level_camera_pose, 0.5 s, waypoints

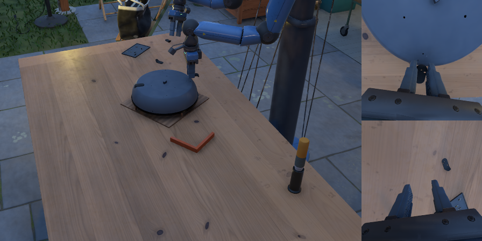R -39 979 2150, -14 91 -38, -69 -37 -62, 40. L 38 957 1675, 1 100 2, -17 -2 99, 22. Base. Camera 1855, -1 59 81, 100 1 0
R490745788486591462431463438040 L509739669501600502483498599022 B500500500

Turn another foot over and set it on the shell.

R482762823499600500423500436040 L509740669500600500484501599011
